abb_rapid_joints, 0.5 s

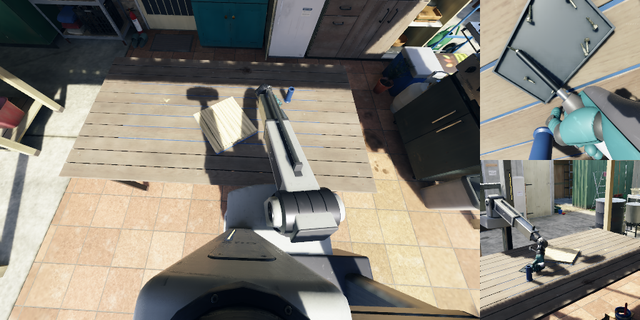R joints -6 70 206 -42 -55 -86, 771 -77 33, 45 -86 -25, 4 30 -95, 0, tips 36 64 102, 19 32 74, 5 29 74, -8 26 69, -19 27 70. Torso joints 690. Base. Camera 11 173 884, 36 1 -93, 3 -100 0
MoveAbsJ [-6.0,69.7,206.3,-41.8,-55.1,-85.6], vmax, fine, tool0;
g_MoveTo 0.0;
Set_thumb [35.7,63.9,102.2];
Set_index [18.7,31.6,73.9];
Set_middle [5.2,29.1,73.9];
Set_ring [-8.2,25.9,68.7];
Set_little [-19.3,27.3,69.8];
Set_torso [690.2];
Set_base [0.0,0.0,0.0];

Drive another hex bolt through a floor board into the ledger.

MoveAbsJ [-8.7,67.8,216.1,-57.0,-59.9,-71.9], vmax, fine, tool0;
Set_thumb [34.2,65.6,101.3];
Set_index [19.1,31.1,72.8];
Set_middle [5.2,29.1,73.8];
Set_ring [-8.6,28.7,51.4];
Set_little [-18.3,27.3,47.7];
Set_base [0.1,0.1,0.0];
